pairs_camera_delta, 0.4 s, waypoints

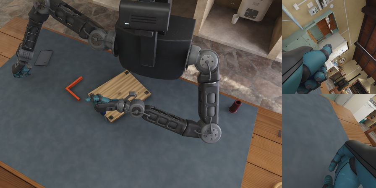R -757 -115 1414, 2 43 90, -95 28 -11, 4, tips 18 33 107, 18 61 108, 6 44 74, -10 40 66. L -228 -8 987, -71 -63 30, 69 -56 46, 0, tips 55 -100 78, 22 -33 64, 5 -30 62, -11 -29 61. Base. Camera 1172, 0 -54 -84

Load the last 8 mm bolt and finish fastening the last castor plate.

R: position x=+9 y=-12 z=+20 rotation rx=+8.6 ry=-15.2 rz=-24.0 thumb thumb_x=+0 thumb_y=+0 thumb_z=+0 index index_x=+0 index_y=+0 index_z=+0 middle middle_x=+0 middle_y=+0 middle_z=-1 ring ring_x=+0 ring_y=+0 ring_z=+0 | L: position x=+0 y=+0 z=-1 rotation rx=-0.1 ry=+0.3 rz=-0.3 thumb thumb_x=+0 thumb_y=+0 thumb_z=+0 index index_x=+0 index_y=-2 index_z=-1 middle middle_x=+0 middle_y=-5 middle_z=-4 ring ring_x=+0 ring_y=-2 ring_z=-3
